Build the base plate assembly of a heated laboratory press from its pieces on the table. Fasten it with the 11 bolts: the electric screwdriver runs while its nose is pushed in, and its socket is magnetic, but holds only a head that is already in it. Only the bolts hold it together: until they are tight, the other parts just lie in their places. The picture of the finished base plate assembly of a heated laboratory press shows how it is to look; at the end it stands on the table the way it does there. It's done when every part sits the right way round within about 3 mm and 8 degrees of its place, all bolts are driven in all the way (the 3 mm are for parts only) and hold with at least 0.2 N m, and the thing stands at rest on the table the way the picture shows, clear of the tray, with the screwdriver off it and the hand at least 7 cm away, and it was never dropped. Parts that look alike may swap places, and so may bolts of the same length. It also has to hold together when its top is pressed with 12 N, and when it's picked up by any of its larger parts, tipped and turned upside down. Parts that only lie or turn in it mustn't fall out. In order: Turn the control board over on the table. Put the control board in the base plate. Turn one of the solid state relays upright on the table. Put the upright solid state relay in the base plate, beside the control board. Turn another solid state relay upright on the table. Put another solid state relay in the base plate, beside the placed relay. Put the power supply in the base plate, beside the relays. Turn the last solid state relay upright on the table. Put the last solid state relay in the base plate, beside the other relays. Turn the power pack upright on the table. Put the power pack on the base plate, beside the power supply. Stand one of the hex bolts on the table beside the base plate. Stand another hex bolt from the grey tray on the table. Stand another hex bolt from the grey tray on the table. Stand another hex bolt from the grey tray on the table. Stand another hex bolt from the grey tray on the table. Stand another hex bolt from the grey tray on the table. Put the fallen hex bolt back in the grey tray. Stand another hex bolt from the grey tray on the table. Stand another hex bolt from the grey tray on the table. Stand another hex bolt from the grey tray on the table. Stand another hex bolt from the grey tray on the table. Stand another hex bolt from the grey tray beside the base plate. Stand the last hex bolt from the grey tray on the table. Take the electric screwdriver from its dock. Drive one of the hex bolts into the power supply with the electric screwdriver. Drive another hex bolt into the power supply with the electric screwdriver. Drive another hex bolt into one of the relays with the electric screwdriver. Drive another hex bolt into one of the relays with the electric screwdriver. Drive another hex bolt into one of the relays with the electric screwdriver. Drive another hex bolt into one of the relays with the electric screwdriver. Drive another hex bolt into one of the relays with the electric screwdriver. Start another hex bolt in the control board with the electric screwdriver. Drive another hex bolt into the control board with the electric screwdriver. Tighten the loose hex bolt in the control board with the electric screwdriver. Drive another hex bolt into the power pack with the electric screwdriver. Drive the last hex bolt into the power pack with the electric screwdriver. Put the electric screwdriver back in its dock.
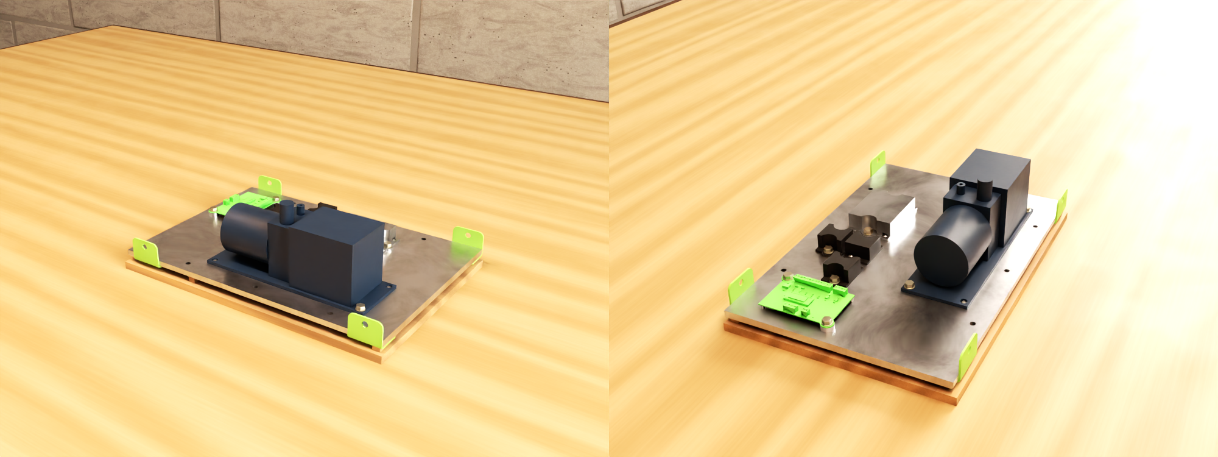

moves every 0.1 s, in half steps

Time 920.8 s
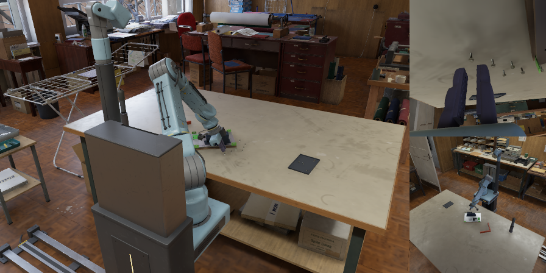C527 R520691596543590491522499598013e459587560

hold
hold
hold
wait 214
R503500501500498500500
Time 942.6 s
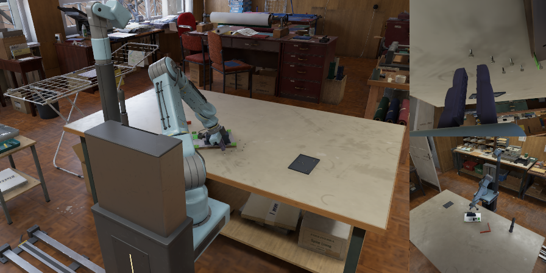C527 R520691596543590491522499598013e458586559

R512500504501494504500
R524498508501490508500
R543498514502482512500
R555500518502476516500
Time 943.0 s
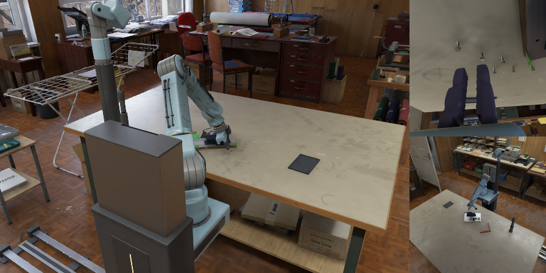C527 R527691598537593496511500599013e467584559

R566500519501472521500
R567500516501470521503
R565500515500470519503
R563498516499470520497
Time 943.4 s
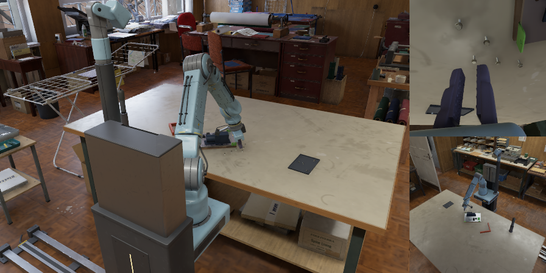C527 R541691602523597503489500599015e492582557

R562500512497472520500
R563500509495472521500
R560500508495470521500
R559500504495470521500
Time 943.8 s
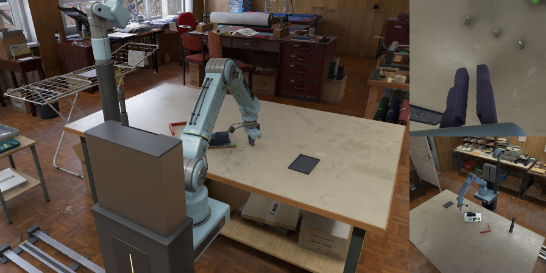C527 R555690604506600502467500594011e513585554

R556500501494472519500
R554500498492470518500
R554500496490470519500
R552502492489472517500
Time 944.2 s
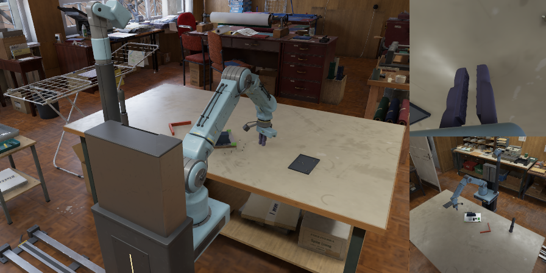C527 R567690603492600495447500585011e528593552

R551502488489470517500
R552500486489470517500
R549500482488470515500
R544502480486472514500
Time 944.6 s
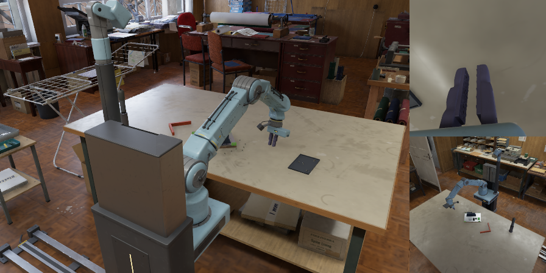C527 R577690600483597484429499571011e538603552

R544502476484472514500
R543502472483470512500
R540500469485470512500
R539500467483470511500
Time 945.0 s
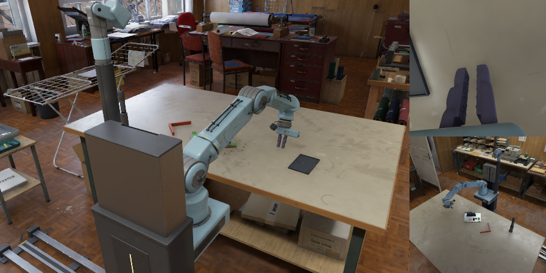C527 R586690595479593470417499555011e544614554

R542500462482470509500
R537500461482470509500
R536500459482472509500
R536502459479472507500
